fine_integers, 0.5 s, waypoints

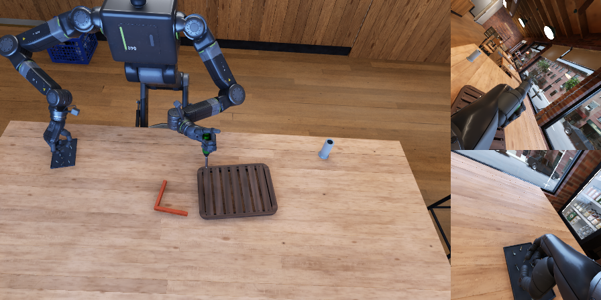R 421 -304 796, 10 19 -98, 88 -48 0, 4, tips 18 33 107, 18 61 108, 7 43 74, -10 41 66, -21 39 59. L 537 302 991, 98 17 5, 17 -98 -6, 0, tips 66 -94 79, 21 -41 75, 5 -39 74, -11 -35 71, -29 -46 77. Base. Camera 1212 330 1881, -61 3 -79, -2 100 6
42092,-30369,79626,-25977,-15418,-2771,428,1758,3282,10667,1800,6084,10769,664,4336,7405,-967,4057,6588,-2100,3873,5931,53735,30200,99072,-20555,-1080,-21444,0,6603,-9422,7909,2150,-4093,7538,481,-3850,7422,-1140,-3505,7147,-2871,-4610,7660,0,0,0

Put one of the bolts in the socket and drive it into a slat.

42084,-30392,79611,-25973,-15419,-2772,400,1771,3353,10646,1854,6010,10745,661,4342,7421,-970,4064,6558,-2077,3875,5932,53761,30129,98546,-20643,-1086,-21380,0,6405,-9519,7930,2199,-4237,6988,557,-4052,6913,-1143,-3659,6818,-2875,-4610,7611,5,-12,1
